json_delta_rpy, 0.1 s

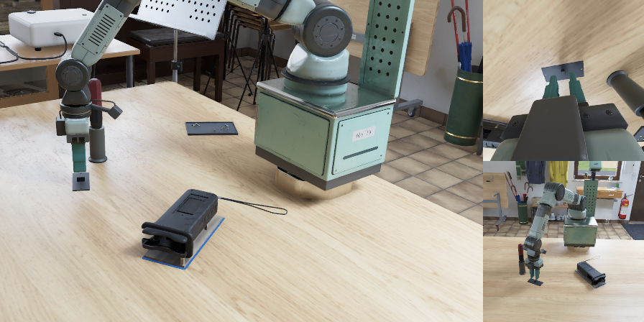R 477 -302 807, 0 0 -100, -42 -91 0, 24. Camera 1019 914 1405, -59 -70 -40, -78 63 6

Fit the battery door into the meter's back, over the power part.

{"arm": {"position": {"x": -0.5, "y": -0.7, "z": -0.8}, "rotation": {"roll": 0.1, "pitch": 0.2, "yaw": -0.1}}}
